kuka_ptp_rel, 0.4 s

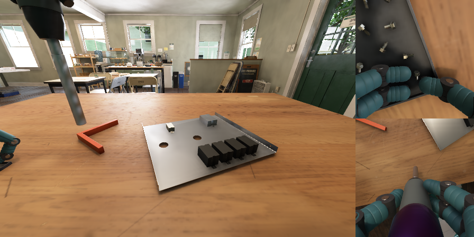R joints 130 21 -65 92 -73 98 22, 343 128 288, 1 0 -100, -18 -98 0, 20, tips 0 -20 145, 12 18 146, -12 17 147. L joints 90 98 -97 113 -91 55 14, 400 417 5, 0 -1 -100, 93 -37 0, 8, tips 0 13 129, 12 -12 131, -12 -12 130. Torso joints 417. Base. Head 0 24. Camera 193 0 222, 91 0 -41, 0 -100 0

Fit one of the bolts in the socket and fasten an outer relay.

R: PTP_REL {A1 0.01, A2 -0.05, A3 -0.02, A4 -0.09, A5 -0.01, A6 0.01, A7 -0.05}
R: GRIP(5.1)
L: PTP_REL {A1 -0.28, A2 -0.17, A3 0.03, A4 -0.21, A5 -0.08, A6 -0.22, A7 -0.05}
